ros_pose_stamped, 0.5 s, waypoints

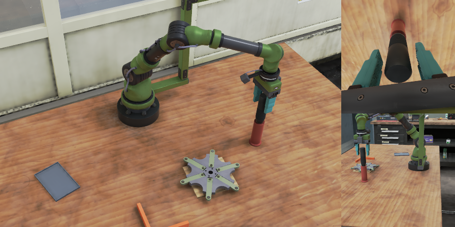R 340 336 197, 1 0 -100, -100 0 -1, 58. Camera 1294 -541 1290, -65 35 -68, 45 89 3
pose: {position: {x: 0.3405, y: 0.3362, z: 0.1967}, orientation: {x: -0.706, y: 0.708, z: -0.002, w: 0.002}}
gripper: {position: 0.0577}

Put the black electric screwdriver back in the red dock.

pose: {position: {x: 0.3406, y: 0.3361, z: 0.2464}, orientation: {x: -0.706, y: 0.708, z: -0.002, w: 0.000}}
